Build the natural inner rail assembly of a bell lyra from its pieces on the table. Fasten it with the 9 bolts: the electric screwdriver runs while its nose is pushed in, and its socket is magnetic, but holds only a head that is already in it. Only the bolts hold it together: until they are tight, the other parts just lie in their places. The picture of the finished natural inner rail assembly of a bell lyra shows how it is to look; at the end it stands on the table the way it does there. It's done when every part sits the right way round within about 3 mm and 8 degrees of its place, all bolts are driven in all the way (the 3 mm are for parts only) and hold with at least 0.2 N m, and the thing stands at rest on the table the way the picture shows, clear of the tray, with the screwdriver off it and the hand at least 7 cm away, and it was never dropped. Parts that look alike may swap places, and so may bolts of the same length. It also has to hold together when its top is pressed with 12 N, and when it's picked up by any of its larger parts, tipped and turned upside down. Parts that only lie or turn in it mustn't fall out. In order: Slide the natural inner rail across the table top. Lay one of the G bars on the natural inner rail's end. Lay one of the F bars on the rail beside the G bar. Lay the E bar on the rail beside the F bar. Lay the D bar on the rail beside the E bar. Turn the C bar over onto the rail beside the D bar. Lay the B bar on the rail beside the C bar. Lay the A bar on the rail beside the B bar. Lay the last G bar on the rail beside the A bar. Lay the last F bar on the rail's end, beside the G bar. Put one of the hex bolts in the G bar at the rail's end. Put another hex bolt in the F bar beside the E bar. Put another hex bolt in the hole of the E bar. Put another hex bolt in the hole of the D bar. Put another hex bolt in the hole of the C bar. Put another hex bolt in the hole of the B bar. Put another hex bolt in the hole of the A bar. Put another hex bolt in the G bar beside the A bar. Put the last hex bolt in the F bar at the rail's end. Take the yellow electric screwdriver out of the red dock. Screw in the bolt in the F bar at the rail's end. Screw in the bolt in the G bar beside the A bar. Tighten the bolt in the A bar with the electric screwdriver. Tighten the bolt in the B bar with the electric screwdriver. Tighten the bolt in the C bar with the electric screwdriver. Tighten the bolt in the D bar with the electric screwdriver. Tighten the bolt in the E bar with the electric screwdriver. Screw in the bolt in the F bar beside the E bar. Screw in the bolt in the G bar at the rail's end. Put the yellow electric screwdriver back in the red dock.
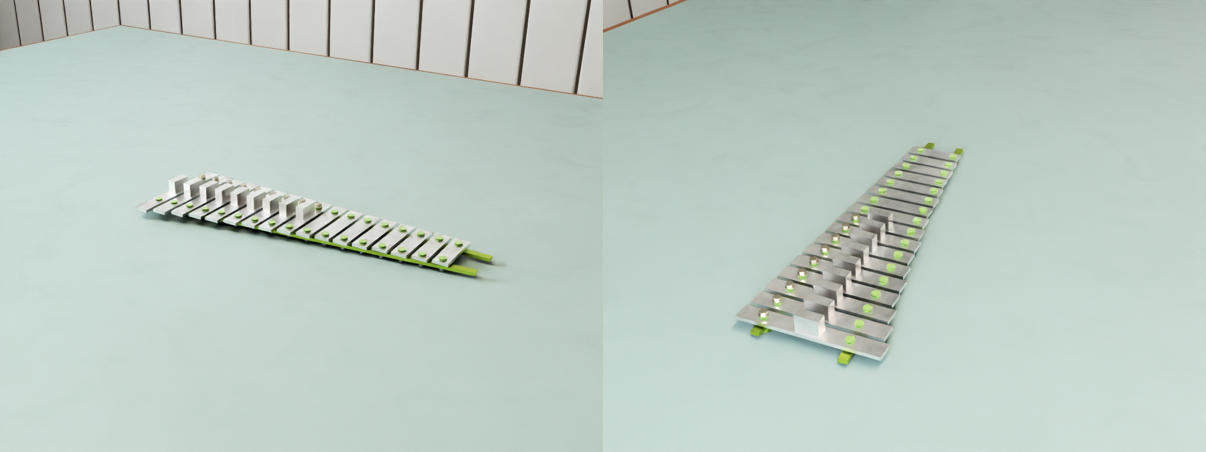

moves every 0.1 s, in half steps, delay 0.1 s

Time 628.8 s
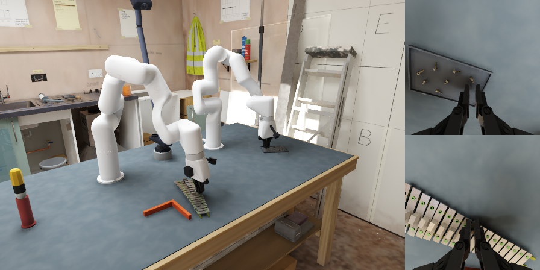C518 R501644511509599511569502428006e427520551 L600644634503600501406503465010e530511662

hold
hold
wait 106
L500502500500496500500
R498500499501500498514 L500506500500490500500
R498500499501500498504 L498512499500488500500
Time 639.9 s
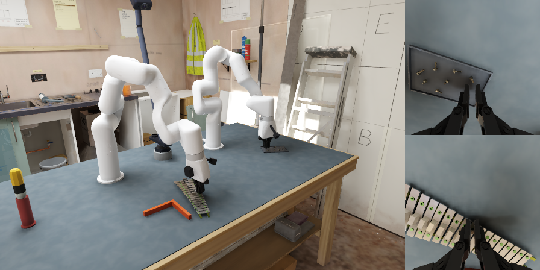C518 R501645511509599511569502428006e427520550 L600644634503600501407503463010e531511661

L498514499498488499500
L498512499498490499500
L500510500
L502508501
L499506502500500500490
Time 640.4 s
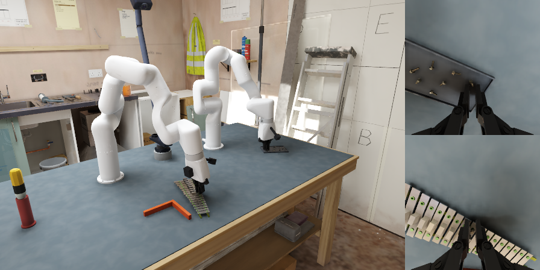C518 R500645511510599511569501428010e427520550 L600647634503600500410503456010e533511657

R500498500 L499506502
R500494500
R505486504500502500500
R512480508500504500503
R525472520500508500500
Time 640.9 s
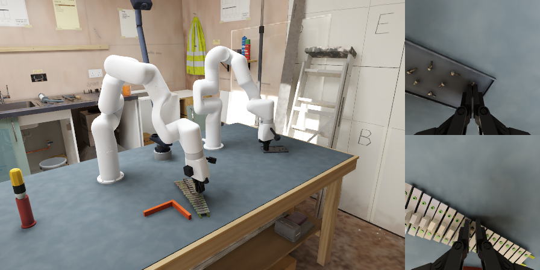C518 R501642511510599511568501427010e425519551 L600648634503600500411503455002e533511656

R536466530500514500500
R549460541501518498500
R560458547501522496500
R565458551501524496500
R567458556503524497500
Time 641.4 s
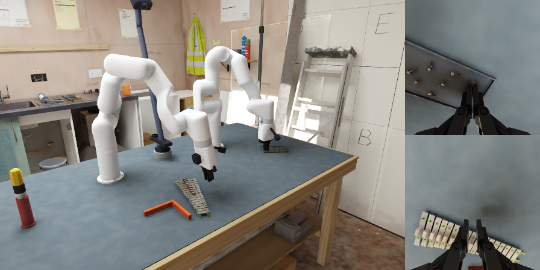C518 R514632521514598510555500417013e424518555 L600648634503600500411503455002e533511656

R562462552503522497500
R549468541501520498500
R536476530501514498500
R526482522501508498500
R512494508503506499500
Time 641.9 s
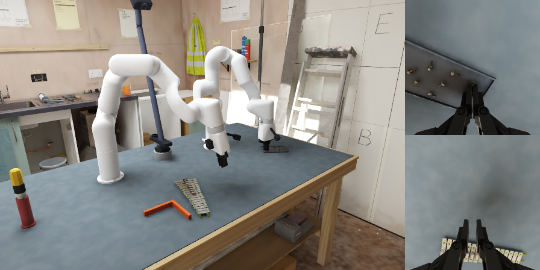C518 R528623533518598508539501408013e426519558 L600648634503600500411503455002e533511656

hold
hold
R500500500
hold
hold
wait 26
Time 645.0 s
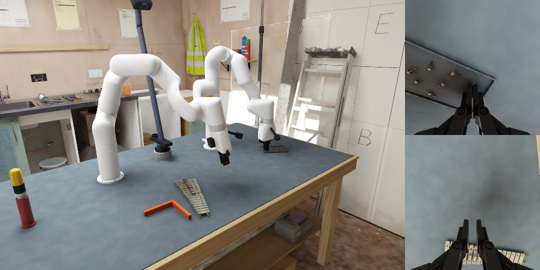C518 R529623534519598509538501407013e426519558 L600648634503600500411503455002e533511656

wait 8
L500498500
L500494500
L499484497
L498474493499502502500
L491468484497508508500
L481468470495514513500
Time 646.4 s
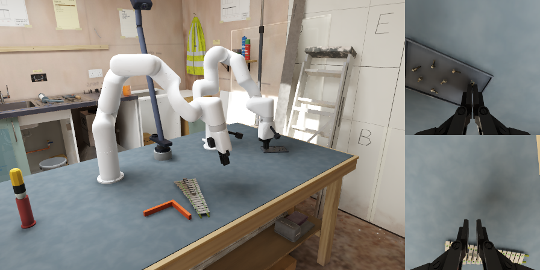C518 R529623534519598509538501407013e426519558 L599644633502600500410502457002e529511663

L471472451493524519500
L460482435489532526500
L450490420481538529500
L442496411478542532500
L443498410474542531500
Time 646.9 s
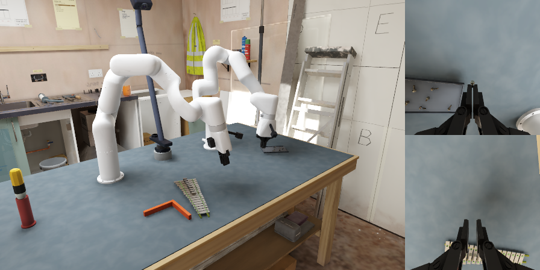C518 R529623534519598509538501407013e426519558 L589638617480597491404478485002e532511661

L443498410470540530500
L442496411468540529500
L441496404464540530500
L444498408463536527500
L443498405459536526500e507530405
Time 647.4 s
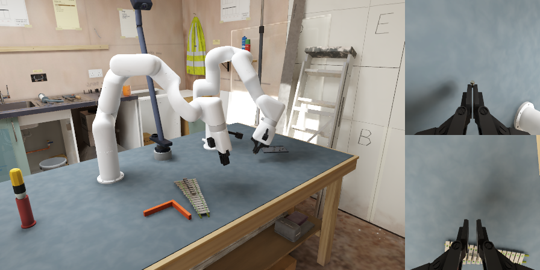C518 R529623534519598509538501407013e426519558 L573637592449583479415456530002e533514635

L443498410457534525500
L444498412455530524500
L445498410453528526500
L445496410451526523500
L442496407450524522500
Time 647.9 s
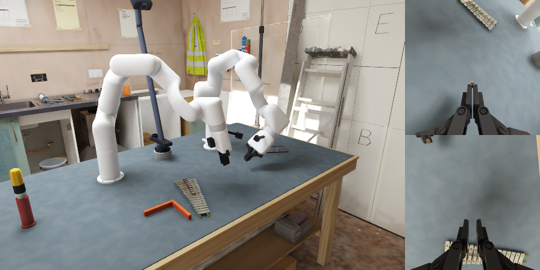C518 R529623534519598509538501407013e426519558 L557636566425558469441461571002e538523616

L443498410450520522500e524548445
L442498411450516520500
L445498417451512519500
L449496429459508515500
L446498443470504513500
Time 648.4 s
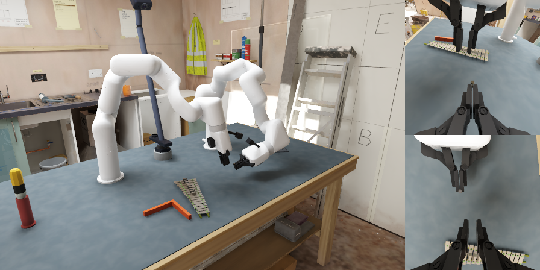C518 R529623534519598509538501407013e426519558 L542635543411528464460490591002e544535605

L452498455480502508500e492518480
L461500471490500503500
L473498482496500501500
L480498491
L487500495
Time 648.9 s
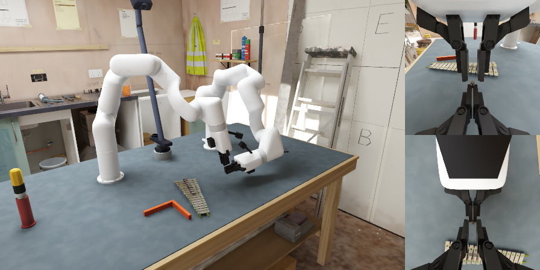C518 R529623534519598509538501407013e426519558 L531634534409518463462500593002e542537602

hold
hold
hold
hold
L500500500
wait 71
R500502500
R501508498e506504508
R501514498
